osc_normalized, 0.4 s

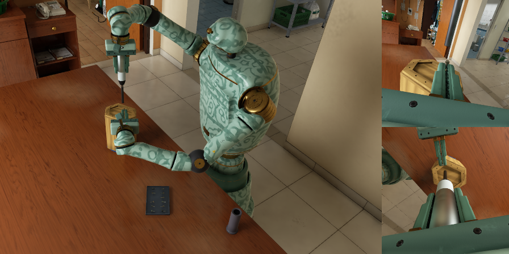R 522 -115 439, 0 0 -100, 98 -17 0, 31. L 525 -86 244, -26 -96 0, -96 26 1, 2. Base. Camera 835 1080 1133, -38 -69 -62, -90 42 9

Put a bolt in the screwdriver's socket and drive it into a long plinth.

[0.000, 0.000, 0.000, 0.000, 0.000, 0.000, 1.00, -0.014, -0.059, 0.003, 0.000, 0.000, 0.000, 0.90, 0.000, 0.000, 0.000]
